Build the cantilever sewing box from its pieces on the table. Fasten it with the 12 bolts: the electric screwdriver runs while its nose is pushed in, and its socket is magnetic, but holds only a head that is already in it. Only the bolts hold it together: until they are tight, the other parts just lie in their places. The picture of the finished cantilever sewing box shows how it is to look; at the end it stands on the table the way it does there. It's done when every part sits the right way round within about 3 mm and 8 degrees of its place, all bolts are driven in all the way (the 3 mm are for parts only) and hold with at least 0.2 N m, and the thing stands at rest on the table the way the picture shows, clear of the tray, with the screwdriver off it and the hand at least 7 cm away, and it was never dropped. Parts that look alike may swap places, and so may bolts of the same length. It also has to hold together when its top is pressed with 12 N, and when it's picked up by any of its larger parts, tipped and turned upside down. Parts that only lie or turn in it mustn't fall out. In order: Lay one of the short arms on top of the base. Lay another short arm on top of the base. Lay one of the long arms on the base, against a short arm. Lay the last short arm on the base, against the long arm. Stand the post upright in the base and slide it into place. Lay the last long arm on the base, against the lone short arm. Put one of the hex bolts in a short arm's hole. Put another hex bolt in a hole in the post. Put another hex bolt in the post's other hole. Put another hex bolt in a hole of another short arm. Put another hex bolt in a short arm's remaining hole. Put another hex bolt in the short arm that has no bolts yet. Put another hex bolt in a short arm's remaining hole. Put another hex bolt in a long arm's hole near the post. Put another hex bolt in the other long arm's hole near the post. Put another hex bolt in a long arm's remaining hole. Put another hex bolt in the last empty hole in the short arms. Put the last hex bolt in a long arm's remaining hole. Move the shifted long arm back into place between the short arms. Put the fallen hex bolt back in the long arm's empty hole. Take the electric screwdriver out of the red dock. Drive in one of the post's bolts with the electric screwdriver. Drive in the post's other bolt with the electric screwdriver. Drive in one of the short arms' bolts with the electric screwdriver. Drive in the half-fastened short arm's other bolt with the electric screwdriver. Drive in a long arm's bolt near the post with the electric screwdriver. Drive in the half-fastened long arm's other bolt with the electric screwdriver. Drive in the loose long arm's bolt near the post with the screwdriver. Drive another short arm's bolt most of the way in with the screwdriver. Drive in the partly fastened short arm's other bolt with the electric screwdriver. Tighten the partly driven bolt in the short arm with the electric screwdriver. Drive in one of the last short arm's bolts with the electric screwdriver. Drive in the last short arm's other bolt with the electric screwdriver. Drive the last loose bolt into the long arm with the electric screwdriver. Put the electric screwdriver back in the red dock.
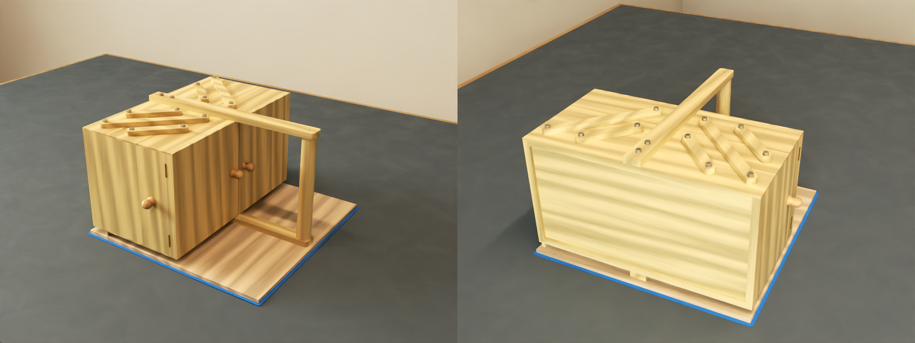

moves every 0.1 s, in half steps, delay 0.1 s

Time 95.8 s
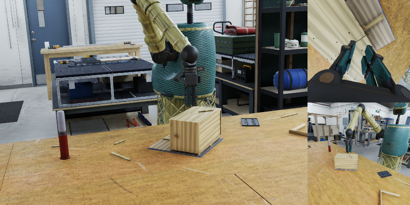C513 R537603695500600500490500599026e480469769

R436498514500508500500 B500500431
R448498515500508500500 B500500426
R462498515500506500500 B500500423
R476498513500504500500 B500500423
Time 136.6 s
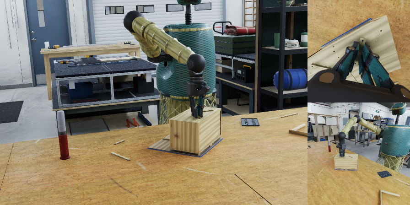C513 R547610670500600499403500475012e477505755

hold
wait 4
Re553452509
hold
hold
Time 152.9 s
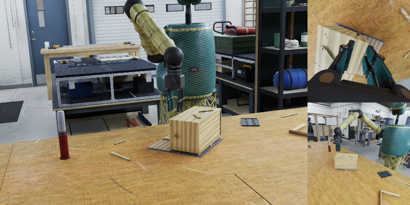C513 R521601666500600500413500549031e477488764

R461506493500534500500
R461506493500534500500
R460506495500534500500
R458506494500534502500
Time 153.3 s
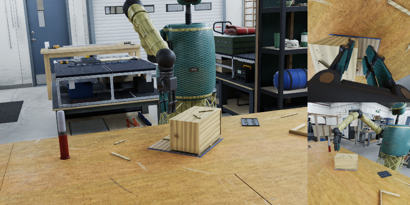C513 R512602665500600500429500570031e476487764

R458508494500536500504
R458512494500536500500
R458516496500534500500
R460520495500534502500
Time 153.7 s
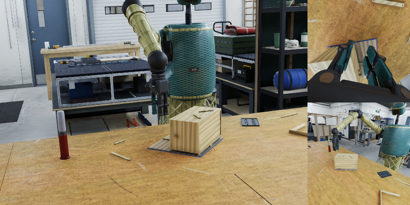C513 R503604663500600500449500586035e475488764

R463522493500534502505
R465524493500536500500
R462526495500536500500
R460528495500534500500
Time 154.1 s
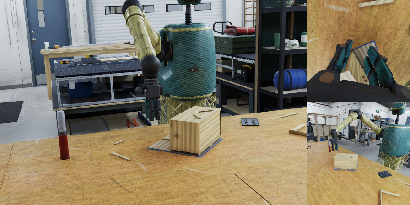C513 R495609662500600500473500596040e474490763

R461528493500534500500
R461526493500534500500
R460524495500534502500
R458526496500536502500
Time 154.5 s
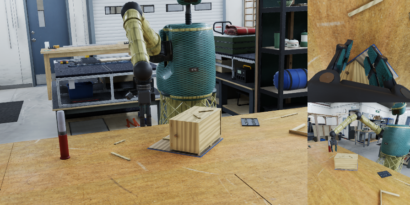C513 R486615661500600500499500600040e473493761

R458528496500536500500
R456530496500534500500
R454532496498534500500
R456532494498534500500
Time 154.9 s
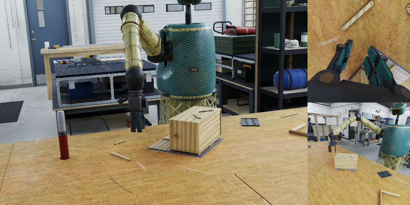C513 R477621660500600501525499597040e473497760

R458530494500534502500
R460526495500536502500
R460526495500536500500
R460526495500534500500
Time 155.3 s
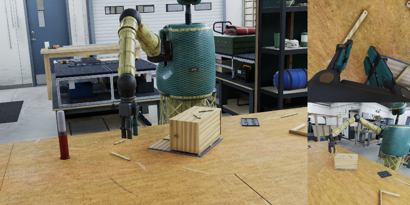C513 R468628658500600500550500587040e471502757

R463526493500532500500
R469526494500528500500
R474524497500522502500
R484522498500516502500
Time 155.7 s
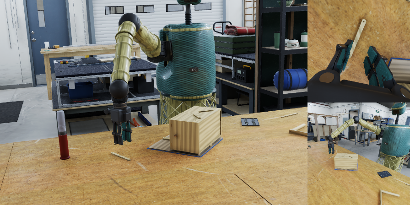C513 R459634657500600501569499573040e470508755

R490520499500510500500
R494514499
R498508500498502500500
R500504500
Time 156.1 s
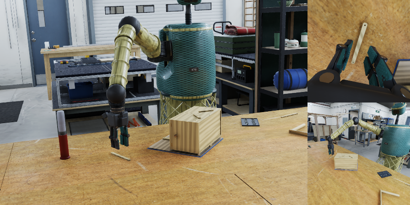C513 R457638656500600501575499567040e470511754

hold
hold
hold
hold
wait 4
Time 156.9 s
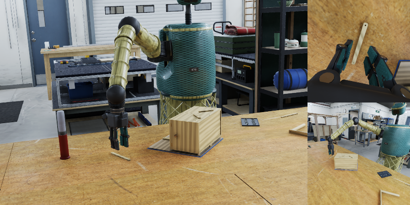C513 R456639656500600500575500566040e470512754

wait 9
R502502500500500500496
R502510500
R502520500500500500490
R502532500
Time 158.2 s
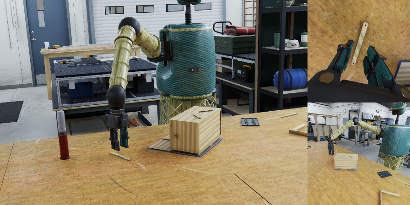C513 R457641656500600500575500566031e470512754

R502538500
R502536502500500502496
R502528502
R502516500500500500500
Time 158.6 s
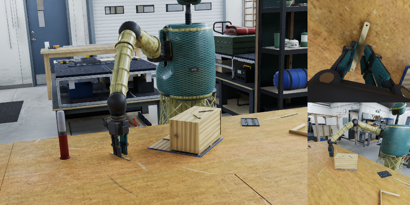C513 R457649656500600500575500566022e470517752

R502508500
hold
hold
hold
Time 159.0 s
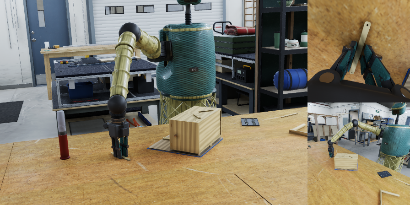C513 R457650656500600500575500566021e470519751

hold
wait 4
R502498500500500500478
hold
hold
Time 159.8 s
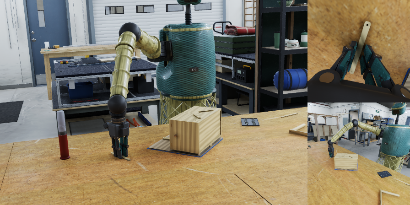C513 R457650656500600500575500566013e470519751

R500500502
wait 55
R502498500
R500494500
R500486500
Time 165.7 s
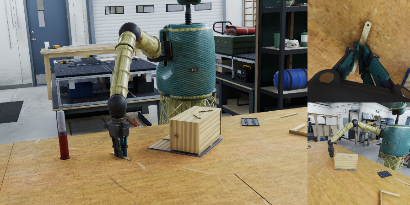C513 R457650657500600500575500566012e470519751

R500476502500496500500
R500466502500492502500
R500456502500486502500
R500450502500480502500
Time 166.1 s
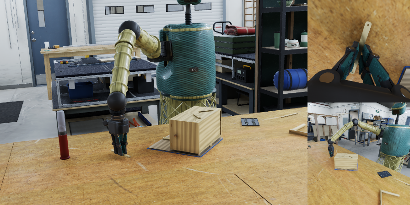C513 R457646657500600500573500568012e470516752

R499448504501472504500
R501446504501468504500
R503448506501466504500
R503446506503464506500
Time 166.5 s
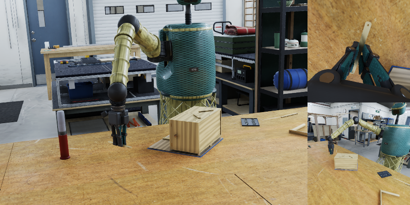C513 R457635657497600500559502581012e469508755

R499444508503464508500
R499444508503464510500
R499440508505464511500
R503438508504466513500
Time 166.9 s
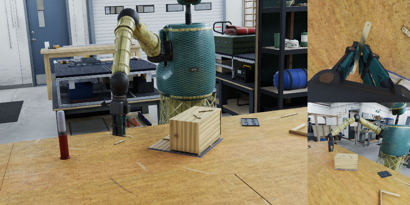C513 R456624659492600500535503594012e469500759

R503436506504468513500
R503434506506468515500
R501434510508468515500
R501432510508470517500
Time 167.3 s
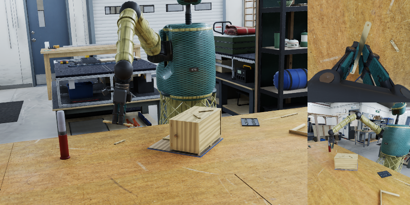C513 R457610660482598500510502599012e472491763

R501432508510470519500
R501432506509470521500
R499432506511472524500
R499430508511474526500e541466513
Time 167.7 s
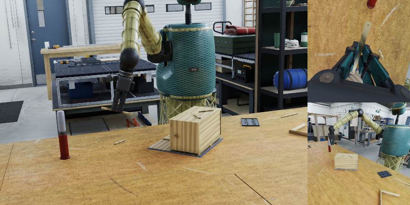C513 R456596662469595501487495599012e478482767

R499430508510476528500
R501430508512478528500
R503430508514480530500
R501430508512482532500
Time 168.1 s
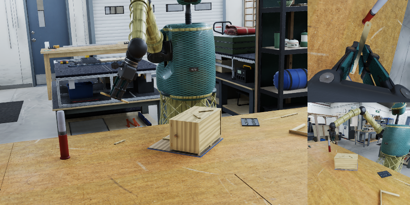C513 R456581664451587501471483594012e488475770

R501436508512484532500
R501438506512486532500
R499438506512488532500
R499438508512490534500
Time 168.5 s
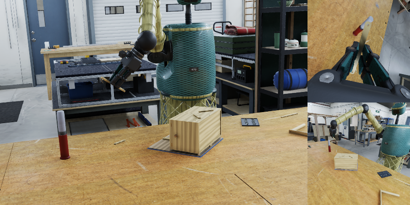C513 R456567665433574501465468588012e500470772

R497440510512492534500
R497440508511492536500
R499442504511494536500e558504502
R503442504509496538500
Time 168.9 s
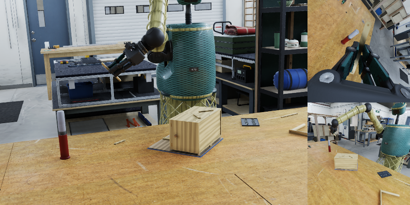C513 R455554667417555501469452582012e513469774

R501442504509496538500
R501442506509496538500
R499444506507498537500
R499446504505500539500
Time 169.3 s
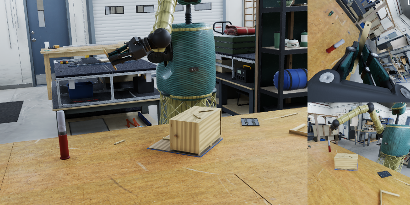C513 R455541668405531501481440577012e526470774

R502448502505500537500
R504452503503498535500e541520497
R501460504502500529500
R499468506503500523500e508506497
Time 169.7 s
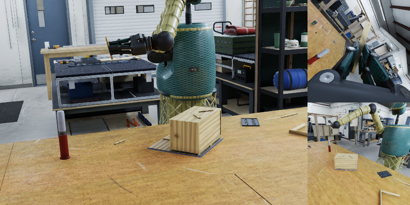C513 R455530668400505501497434575012e537475774

R499480504502500514500e492496499
R501488504501500508500e488494500
R499494504499500504500
hold
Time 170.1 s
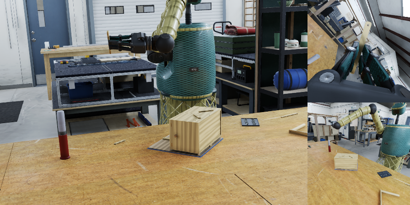C513 R455525669400493501505433574012e537475774

hold
hold
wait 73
R502494500
R502490502
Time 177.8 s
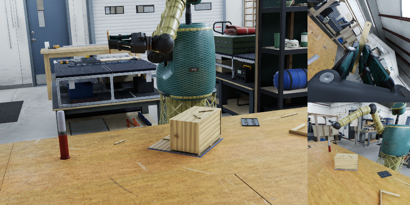C513 R455525669400493501505433574012e537475774

R506488503498500498500
R512490504499500496500
R523498507497500490500
R535508511496500485500
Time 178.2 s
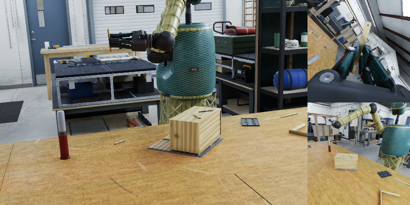C513 R456523670400494501504434575012e537473775

R546522518493502479500
R558536522492502473500e495472524
R567550525490502468500
R573556526489502464500
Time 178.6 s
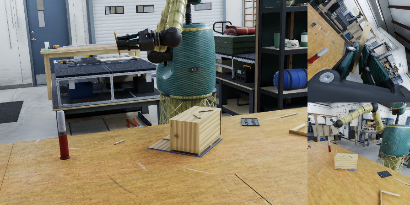C513 R466528673400509501495437578012e538469779

R575562524489504464500
R576560522491504462500
R574562522491504462500
R576560522491506462500e478482513
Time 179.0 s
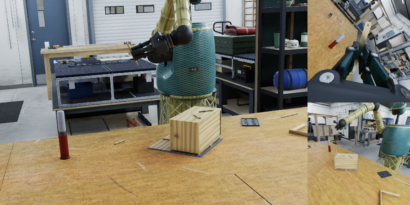C513 R482540678406534501482446582012e537464784

R578560522491506464500
R578560520491506464500
R580562521491508462500
R580562523491508462500
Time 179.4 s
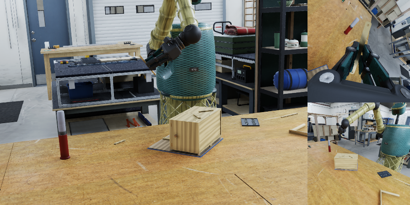C513 R498553683417556501472459587012e534461786

R579562525493508463500
R580562523493508463500e464494497
R578564520493508463500
R576564520493510463500
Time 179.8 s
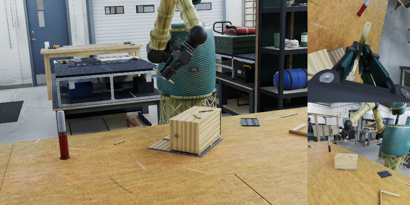C513 R516567688435576501468472591012e529459787

R576564522495510463500
R576562522495510463500
R576560522495510463500
R578560522497510463500
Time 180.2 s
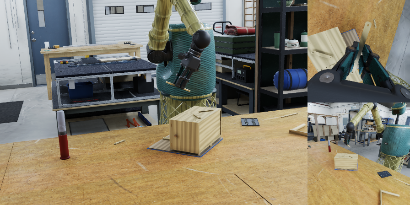C513 R532580692457590501469484594012e523460785

R578560522497510463500
R574560522497510463500
R566556519498510467500
R556552516498508471500
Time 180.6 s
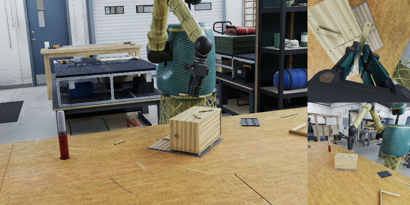C513 R548593697481598500473495596012e517462781

R545548512499506478500
R533544512500504482500
R517534508500504488500
R508526503
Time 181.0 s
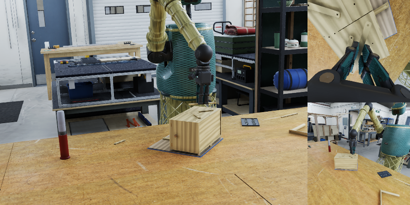C513 R558603700497600500477499597012e512466776

R504516503
R504510503
hold
hold
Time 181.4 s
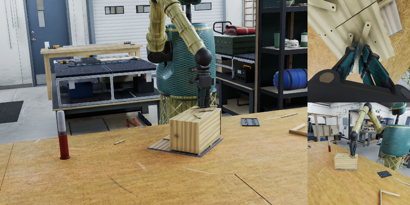C513 R560608700500600500478500598012e511468775

R500500500
hold
R500500500
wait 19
R500500502
R499502504
R499506506
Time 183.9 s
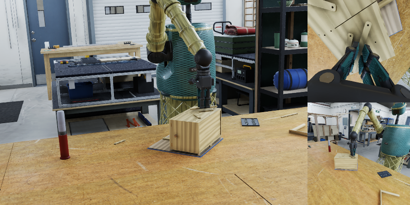C513 R559608700500600500478500598012e512468775

R499506506
R499504504
R500502502
hold
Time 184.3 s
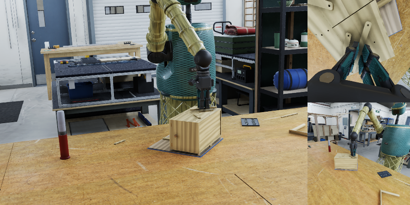C513 R559609701500600500478500598012e512468775

hold
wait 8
R500500498
hold
hold
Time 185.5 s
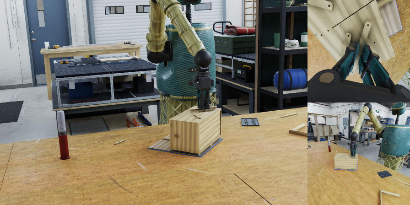C513 R559609701500600500478500598012e512469774

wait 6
R502500500
R502502500
R500504500
R500504500
R500504502
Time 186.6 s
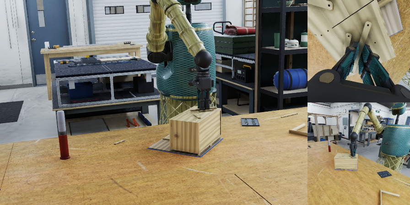C513 R559610701500600500478500598012e512469774

R500506502
hold
R498506500
R500506500
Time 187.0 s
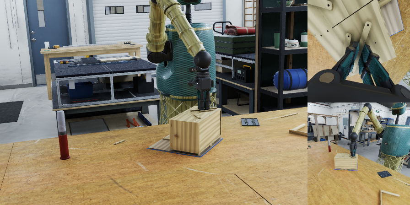C513 R559610701500600500479500598012e511469774

hold
R502504500
R502504502
hold
R502506502
R500506502
hold
R498506502
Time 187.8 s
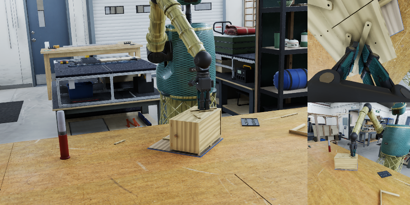C513 R559610701500600500478500598012e512469774

hold
hold
R498504500
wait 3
Re491504495
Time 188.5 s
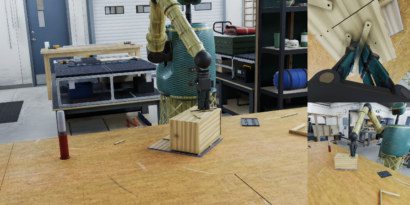C513 R559610701500600500478500598012e511469774

hold
hold
hold
hold
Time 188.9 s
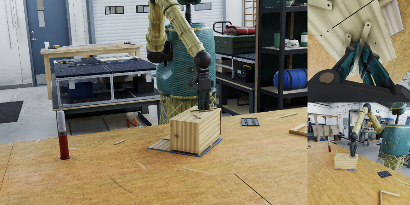C513 R559610701500600500478500598012e510470773

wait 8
R500504502
R502504502
hold
hold
R502504502
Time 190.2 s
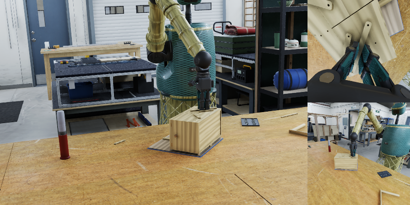C513 R559610701500600500478500598012e510470773

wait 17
R502502502
R502500502500498500514
R500500502500498500506
hold
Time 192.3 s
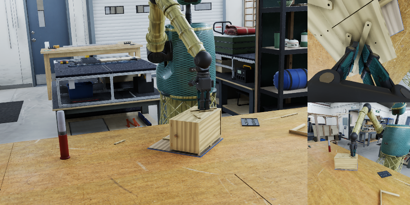C513 R559610701500600500478500598021e510469773

hold
hold
R500494500
R500484500
